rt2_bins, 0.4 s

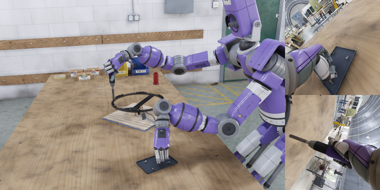R 794 -227 292, 91 -16 -39, 16 99 -4, 0, tips 66 96 79, 21 40 86, 5 32 75, -11 26 59. L 579 239 9, -1 0 -100, -20 -98 0, 4, tips 18 -33 106, 18 -61 108, 7 -44 74, -10 -40 66. Base. Camera 765 1236 646, -12 -94 -32, -99 14 -4

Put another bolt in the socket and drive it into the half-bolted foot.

0 128 128 128 128 128 128 255 128 128 128 128 128 128 128 128 128 128 128 128 128 128 124 129 128 129 242 128 128 128 128 128 128 128 128 128 128 128 128 128 128 128
